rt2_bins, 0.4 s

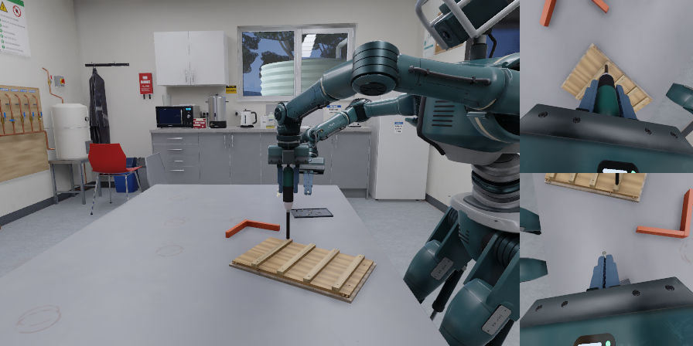R 443 -201 117, 4 55 -83, 100 -3 3, 2. L 514 19 179, 0 0 -100, -100 1 0, 30. Base. Camera 529 948 404, 7 -98 -19, -100 -7 -1

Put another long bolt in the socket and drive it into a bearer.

0 136 139 134 136 96 168 255 129 127 127 128 128 128 255 128 128 128
